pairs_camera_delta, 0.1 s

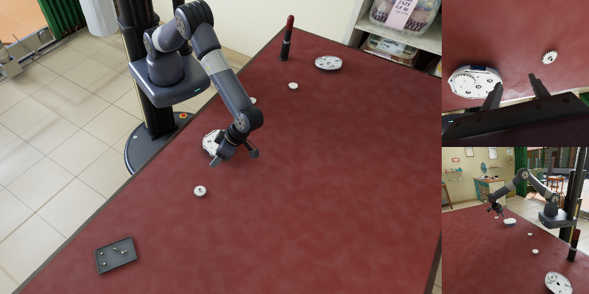R -15 34 1112, -43 51 74, -30 70 -65, 58. Base. Camera 966, 0 -62 -78

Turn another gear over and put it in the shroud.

position x=-16 y=+32 z=-18 rotation rx=+2.6 ry=-11.4 rz=+0.2 | base forward=+0 left=+0 turn_left=+0.0
